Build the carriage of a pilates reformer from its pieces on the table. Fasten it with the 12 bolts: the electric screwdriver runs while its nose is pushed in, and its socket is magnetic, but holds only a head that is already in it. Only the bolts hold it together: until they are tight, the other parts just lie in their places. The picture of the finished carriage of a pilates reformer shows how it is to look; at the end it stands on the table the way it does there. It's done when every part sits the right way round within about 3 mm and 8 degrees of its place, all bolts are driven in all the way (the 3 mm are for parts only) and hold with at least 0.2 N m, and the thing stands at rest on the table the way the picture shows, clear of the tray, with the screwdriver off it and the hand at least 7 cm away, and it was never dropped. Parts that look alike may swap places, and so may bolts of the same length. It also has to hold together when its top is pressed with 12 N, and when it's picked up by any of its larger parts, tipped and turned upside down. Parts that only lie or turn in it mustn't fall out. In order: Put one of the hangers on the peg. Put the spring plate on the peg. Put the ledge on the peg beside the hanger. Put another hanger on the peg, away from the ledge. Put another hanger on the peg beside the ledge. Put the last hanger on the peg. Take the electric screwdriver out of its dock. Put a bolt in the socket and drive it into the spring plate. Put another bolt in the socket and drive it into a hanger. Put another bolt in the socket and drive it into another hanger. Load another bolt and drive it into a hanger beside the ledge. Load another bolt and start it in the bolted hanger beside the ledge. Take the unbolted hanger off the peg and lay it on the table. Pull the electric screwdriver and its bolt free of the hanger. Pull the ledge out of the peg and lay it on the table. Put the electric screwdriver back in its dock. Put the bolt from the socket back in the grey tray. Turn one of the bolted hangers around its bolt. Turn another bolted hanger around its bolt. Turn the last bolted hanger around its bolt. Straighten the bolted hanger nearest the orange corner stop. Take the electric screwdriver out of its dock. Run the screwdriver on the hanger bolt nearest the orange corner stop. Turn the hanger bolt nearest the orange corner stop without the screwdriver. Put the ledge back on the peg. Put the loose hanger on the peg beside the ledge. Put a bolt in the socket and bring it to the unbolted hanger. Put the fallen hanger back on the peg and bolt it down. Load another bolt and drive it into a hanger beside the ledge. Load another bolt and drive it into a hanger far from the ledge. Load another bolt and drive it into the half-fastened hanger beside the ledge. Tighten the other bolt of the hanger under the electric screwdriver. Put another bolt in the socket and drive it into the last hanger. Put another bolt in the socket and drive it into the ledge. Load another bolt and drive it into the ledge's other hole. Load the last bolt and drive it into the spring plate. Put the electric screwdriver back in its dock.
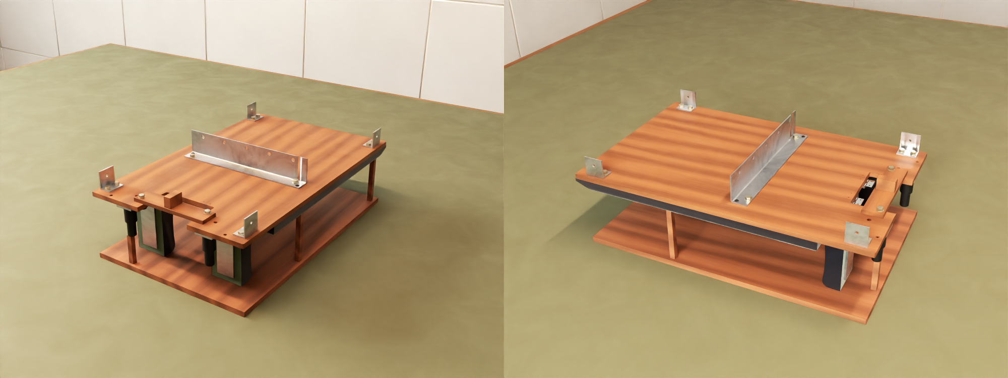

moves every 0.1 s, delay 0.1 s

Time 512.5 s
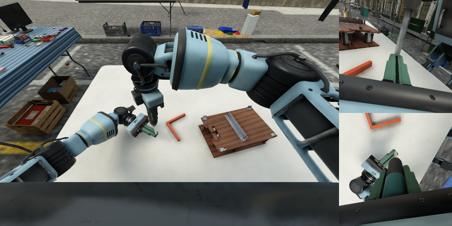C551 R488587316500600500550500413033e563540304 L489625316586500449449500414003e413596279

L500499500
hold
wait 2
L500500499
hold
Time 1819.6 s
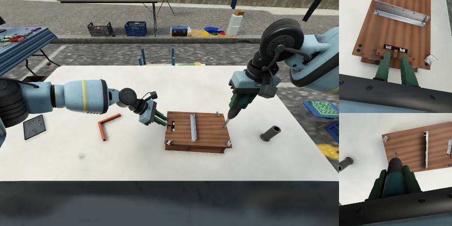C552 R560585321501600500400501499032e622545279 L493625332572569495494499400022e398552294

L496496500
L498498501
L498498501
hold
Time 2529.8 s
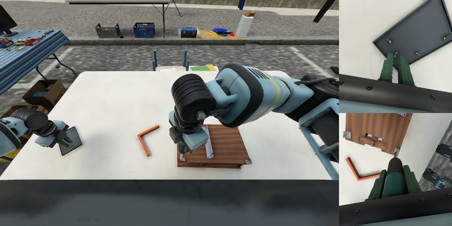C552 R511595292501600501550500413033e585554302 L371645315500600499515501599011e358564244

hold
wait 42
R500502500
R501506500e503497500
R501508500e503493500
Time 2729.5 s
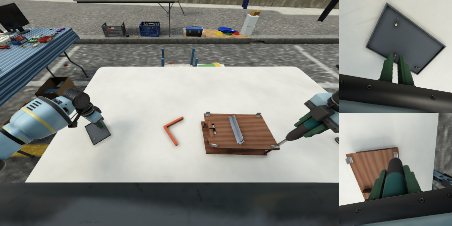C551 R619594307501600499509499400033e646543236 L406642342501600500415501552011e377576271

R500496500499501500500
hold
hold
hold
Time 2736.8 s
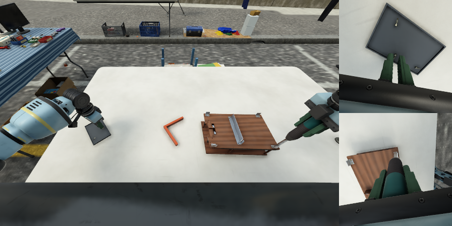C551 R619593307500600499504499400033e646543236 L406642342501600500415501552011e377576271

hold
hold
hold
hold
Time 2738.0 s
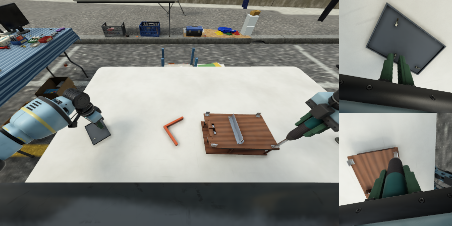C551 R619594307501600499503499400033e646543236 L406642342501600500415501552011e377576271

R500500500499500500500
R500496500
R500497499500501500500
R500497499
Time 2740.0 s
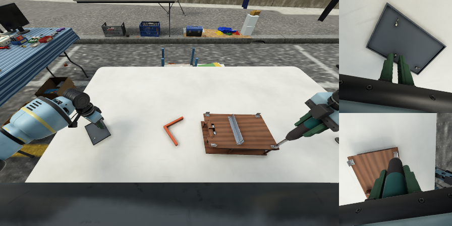C551 R619594307501600499502499400033e646543236 L406642342501600500415501552011e377576270

hold
hold
R500497500
R500494500
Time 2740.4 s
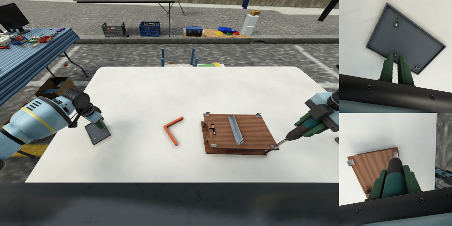C551 R619594307501600499502499400033e646543236 L406642342501600500415501552011e377576270

R500493500
hold
R500498500
hold
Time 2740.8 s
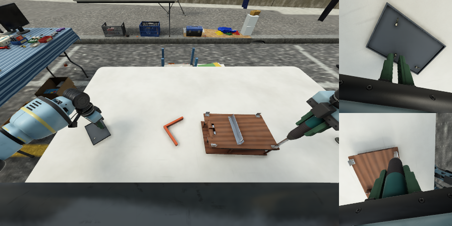C551 R619592307501600499502499400033e646543236 L406642342500600500415501552011e377576270

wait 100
L500501500
L500502500
L500503500500499500500
L499504500
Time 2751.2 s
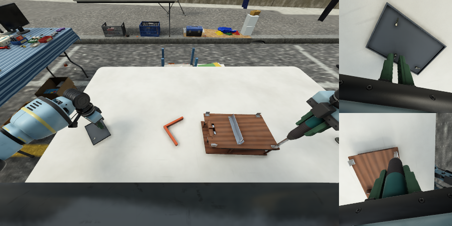C551 R619592307501600499502499400033e646543236 L406642342501600500415501552011e377577271

L499505500500498500500
L499506500500498500500
L500506500500498500500
L500506500
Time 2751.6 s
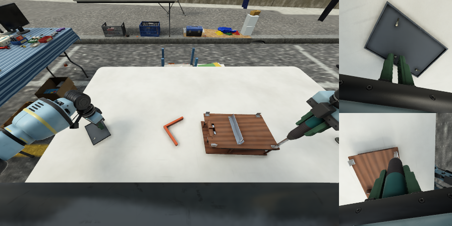C551 R619592307501600499502499400033e646543236 L405645342500600500413501550011e378578271

L500506499
L500505499
L500504500
hold
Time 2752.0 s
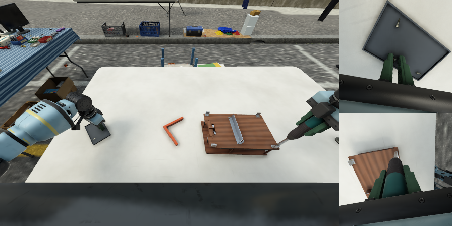C551 R619592307501600499502499400033e646543236 L405647342501600500413501549011e378579270

L500502499
hold
L499501500
L499501500
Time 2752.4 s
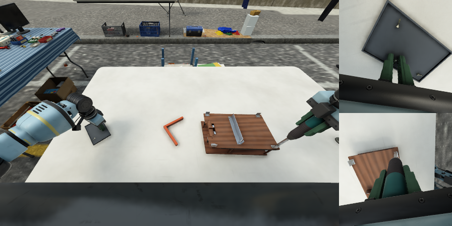C551 R619592307501600499502499400033e646543236 L405648342500600500413501549011e378579270

L500502500
hold
L500501500
L500502500
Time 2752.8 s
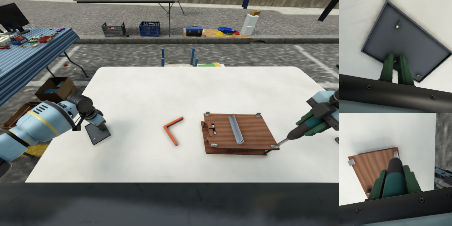C551 R619592307501600499502499400033e646543236 L405648342500600500413500549011e378579270

hold
L500500500
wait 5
L500500500500500500497
hold
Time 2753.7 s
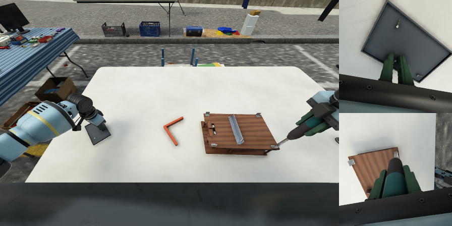C551 R619592307501600499502499400033e646543236 L405648342500600500413500549007e378579270

L500500500500500500497
hold
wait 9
L500499500
L499497500
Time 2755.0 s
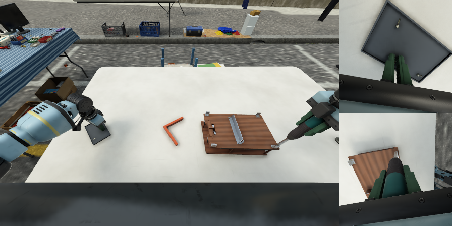C551 R619592307501600499502499400033e646543236 L406648342500600500413500549006e378579270

L499495499
L498495498
L497496496
L496498494
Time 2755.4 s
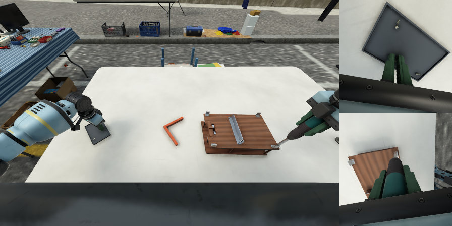C551 R619592307501600499502499400033e646543236 L404646340500600500413500549006e377578270

L495501493
L496503495
L498505497
L500505499
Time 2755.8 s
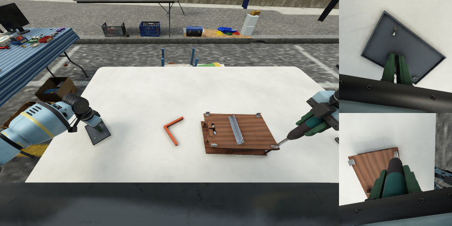C551 R619592307501600499502499400033e646543236 L403647339500600500413500549006e376578268

L500504500
L500502500
L500501500500500500505
L500500500
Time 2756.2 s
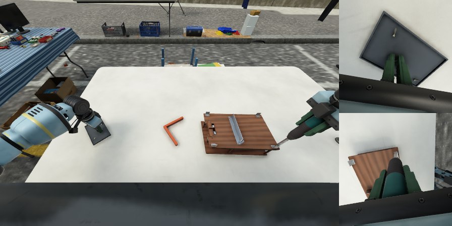C551 R619592307501600499502499400033e646543236 L403648339500600500413500549011e376578268

hold
L500499500
L500497500
L500497500
L500498500
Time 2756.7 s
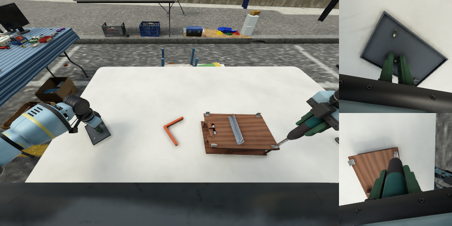C551 R619592307501600499502499400033e646543236 L403647339500600500413500549011e376578268

hold
hold
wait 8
L500500500500500500503
hold
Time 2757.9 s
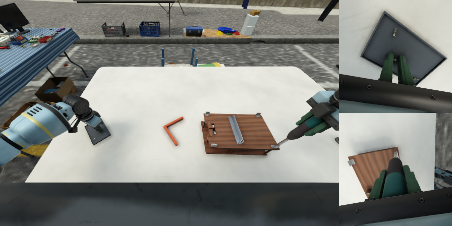C551 R619592307501600499502499400033e646543236 L403647339500600500413500549014e376578268

L500500501500500500496
L501500502
L502500503500500500496
L502501504
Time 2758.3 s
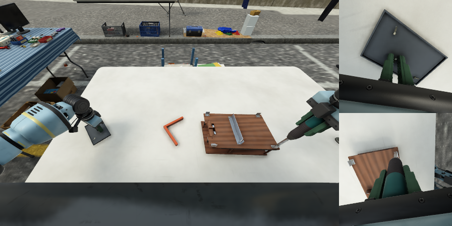C551 R619592307501600499502499400033e646543236 L404647340500600500413500549009e376578268

L502501504
L502501504
L502500504
L502500504
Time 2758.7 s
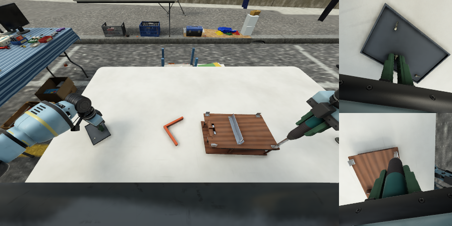C551 R619592307501600499502499400033e646543236 L405648342500600500413501549009e378579270

hold
L500501501
L500501500
L500501500
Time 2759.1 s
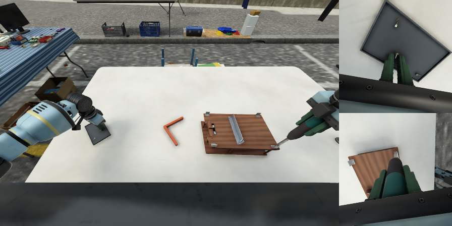C551 R619592307501600499502499400033e646543236 L405648342500600500413500549009e379579271

L500502500
hold
L500501500
L500502500
hold
L500500500
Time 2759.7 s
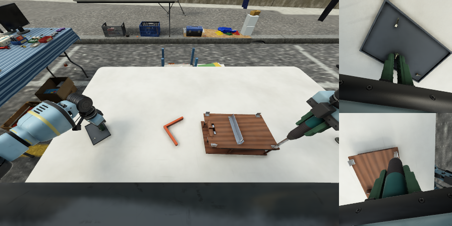C551 R619592308501600499502499400033e646543237 L405648342500600500413500549009e379579271

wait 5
L500500500500500500497
hold
hold
L500500500500500500497
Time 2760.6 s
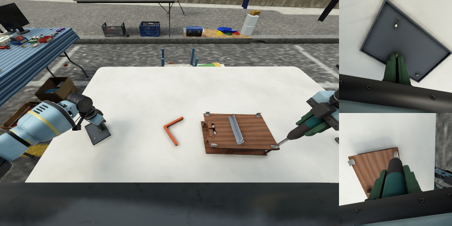C551 R619592307501600499502499400033e646543236 L405648342500600500413500549003e379579271

hold
hold
hold
hold
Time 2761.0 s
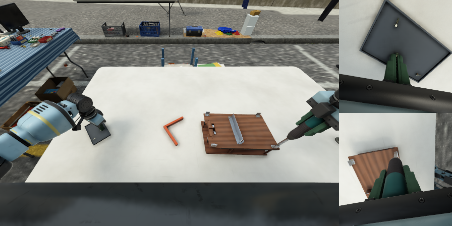C551 R619592307501600499502499400033e646543236 L405648342500600500413500549001e379579271

L500500500500500500505
hold
hold
hold
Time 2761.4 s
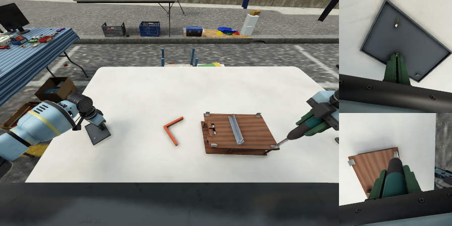C551 R619592307501600499502499400033e646543236 L405648342500600500413500549002e379579271

hold
hold
hold
L500500499500500500505
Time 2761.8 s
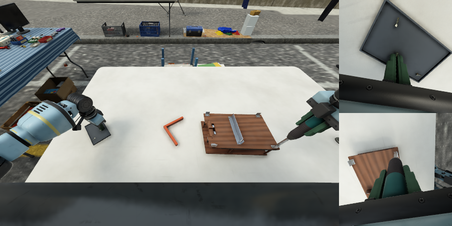C551 R619592307501600499502499400033e646543236 L405648342500600500413500549002e379579271

hold
hold
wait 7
R500497500 L500497500
R500493500 L500492500
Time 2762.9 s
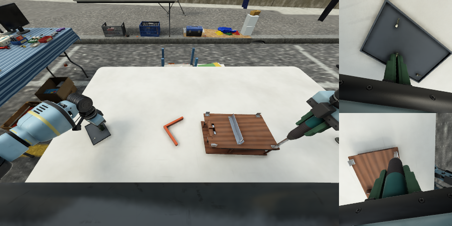C551 R619592307501600499502499400033e646543236 L405648342500600500413500549002e379579271

R500490500 L505486498499498498500
R500488500 L512481494497496497500
R499487500 L524482489493492494500
R498487500 L535486484488487490500
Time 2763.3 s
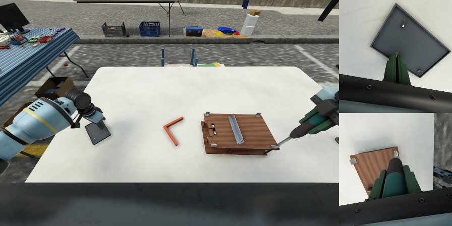C551 R619587307501600499502499400033e646543237 L413640338507599493409510541002e378578271

R489489500 L540490481484483488500
R478490499500499500500 L541492480482481488500
R466491499 L540492480479480489500
R456494499500499500500 L539492480478480489500
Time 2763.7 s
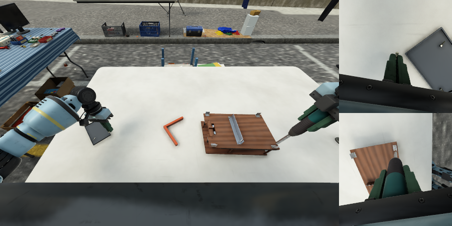C551 R610583307501600499503499400033e645544241 L428637331526593474405530512002e383582274

R451496499500498500500 L538491482476481490500
R449497499500497500500 L538492482475482491500e516510508
R448496499500497500500 L537491483474483492500
R448496498500497501500e484505538 L536491483473484493500
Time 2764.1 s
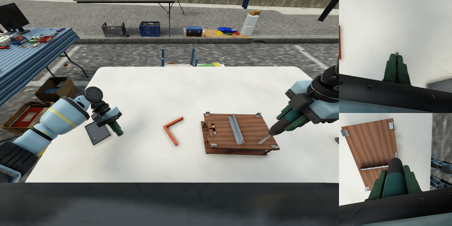C551 R589582307501600499507499400033e641548255 L444633323547574453412539474002e390586277

R448495498500497501500 L536490483472486495500
R448496498500497500500e478498539 L537490482471487496500
R448496498500497500500e476488539 L538489483471488496500
R448496499500497500500e473486538 L538489482472490497500
